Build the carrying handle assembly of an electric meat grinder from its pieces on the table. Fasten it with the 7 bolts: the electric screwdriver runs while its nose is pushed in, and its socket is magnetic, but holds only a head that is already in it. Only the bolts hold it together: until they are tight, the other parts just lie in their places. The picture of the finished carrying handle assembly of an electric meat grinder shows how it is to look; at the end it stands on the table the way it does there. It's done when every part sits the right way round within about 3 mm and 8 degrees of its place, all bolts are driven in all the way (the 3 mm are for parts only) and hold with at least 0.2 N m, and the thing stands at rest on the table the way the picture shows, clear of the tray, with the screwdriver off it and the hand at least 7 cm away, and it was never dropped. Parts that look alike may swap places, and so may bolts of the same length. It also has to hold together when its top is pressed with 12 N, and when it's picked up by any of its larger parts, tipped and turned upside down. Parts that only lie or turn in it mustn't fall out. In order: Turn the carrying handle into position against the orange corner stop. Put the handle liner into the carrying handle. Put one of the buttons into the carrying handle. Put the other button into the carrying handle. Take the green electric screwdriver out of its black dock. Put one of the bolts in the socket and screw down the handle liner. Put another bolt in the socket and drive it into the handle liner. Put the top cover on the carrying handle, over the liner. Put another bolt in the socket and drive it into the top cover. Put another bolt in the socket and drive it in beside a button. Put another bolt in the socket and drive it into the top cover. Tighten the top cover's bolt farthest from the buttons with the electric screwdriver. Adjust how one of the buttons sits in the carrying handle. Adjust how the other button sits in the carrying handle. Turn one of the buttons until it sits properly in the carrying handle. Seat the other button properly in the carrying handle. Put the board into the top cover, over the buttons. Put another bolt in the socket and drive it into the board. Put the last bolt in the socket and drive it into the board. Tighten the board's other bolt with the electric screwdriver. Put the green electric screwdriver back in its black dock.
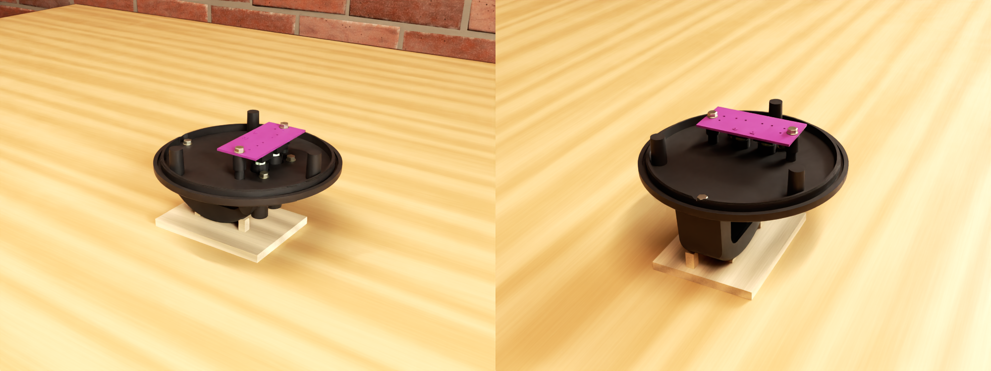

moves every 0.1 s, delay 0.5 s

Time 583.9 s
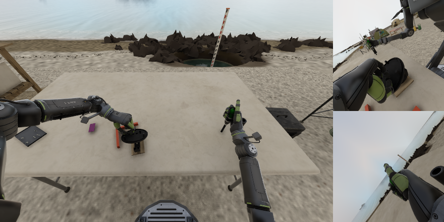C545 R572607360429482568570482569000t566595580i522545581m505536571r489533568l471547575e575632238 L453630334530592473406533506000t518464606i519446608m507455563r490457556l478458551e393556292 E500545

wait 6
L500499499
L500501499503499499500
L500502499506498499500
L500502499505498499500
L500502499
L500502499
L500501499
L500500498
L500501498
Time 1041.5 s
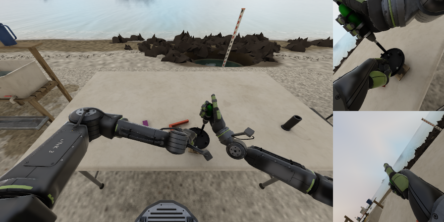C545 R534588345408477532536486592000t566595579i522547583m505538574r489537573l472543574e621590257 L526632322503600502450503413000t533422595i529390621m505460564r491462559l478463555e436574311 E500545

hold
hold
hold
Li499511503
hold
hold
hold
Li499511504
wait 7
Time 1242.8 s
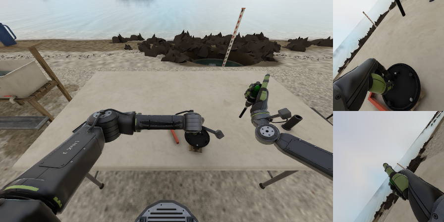C545 R585571363445480581583479551000t568594580i522547583m506536571r488535571l472543574e629575251 L538628341500600505453505412000t515464624i516444625m506456571r490460563l479461557e450576310 E500545

L499500500500495500500i500500501
L500500499500495500500
Le505498500
Li500501499
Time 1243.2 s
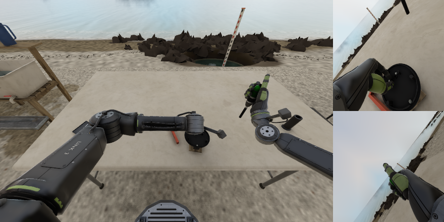C545 R585571363445480581583478551000t568594580i522547583m506536571r488535571l472543574e629575251 L538628341499600506460505408000t515464624i516444625m506456571r490460563l479461557e451577310 E500545

L499500500
hold
hold
hold
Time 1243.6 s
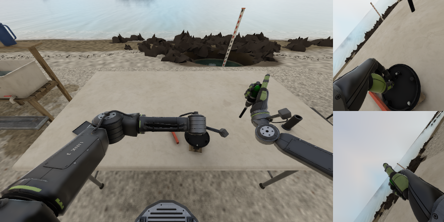C545 R585571363445480581583478551000t568594580i522547583m506536571r488535571l472543574e629575251 L538628341499600506467505406000t515464625i516443626m506456571r490460563l479461557e453577310 E500545

hold
hold
hold
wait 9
Lt501496499
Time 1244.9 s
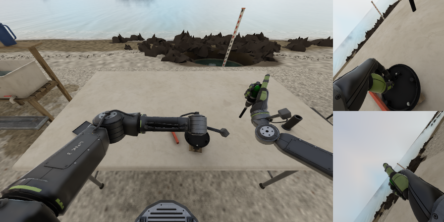C545 R585571363445480581583478551000t568594580i522547583m506536571r488535571l472543574e629575251 L538628341499600506467505406000t515464625i516444625m506456571r490460563l479461557e453577310 E500545

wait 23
Lt501497499
L499499499t500499500
L499498499t500501500i500499500
L499497500t500504500i500497500
L499495500t500505500i499495500
L498493499i499496500
L498490498m500500501r500500501l500500501
L499488499i500498501m500500502r500500502l500500502
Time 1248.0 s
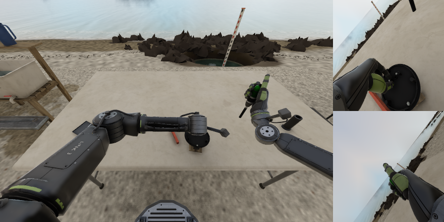C545 R585571363445480581583479551000t568594580i522547583m506536571r488535571l472543574e629575251 L538628341498600505467505406000t515464625i516444625m506456571r490460563l479461557e453577310 E500545

L500486499
L500485498i500499500m500500502r500500502
L499485499
L499488499
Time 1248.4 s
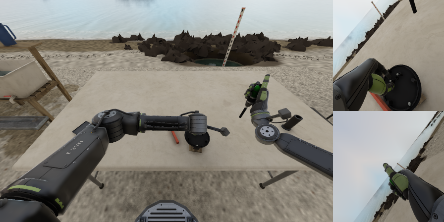C545 R585571363445480581583479551000t568594580i522547583m506536571r488535571l472543574e629575251 L538626341499600506467505406006t515469625i516440625m506456571r490460563l479461557e452576310 E500545

L499491499m500500501
hold
L499497499
hold
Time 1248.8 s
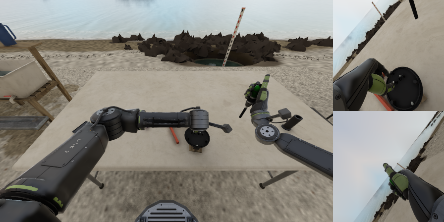C545 R585571363445480581583479551000t568594580i522547583m506536571r488535571l472543574e629575251 L538620341499600506467505406007t515469625i516438625m506456573r490460566l479461559e453573311 E500545

hold
hold
hold
Li500499501
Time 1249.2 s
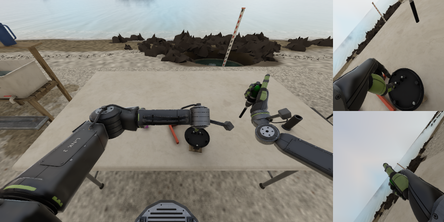C545 R585571363445480581583479551000t568594580i522547583m506536571r488535571l472543574e629575251 L538618341499600506467505406007t515469625i516438625m506456574r490460566l479461559e453572311 E500545

Lt500506501i499491502
Lt500521502i499476502
Lt500534500i499468500
Lt500533498i500470497
Lt500524496i501479496
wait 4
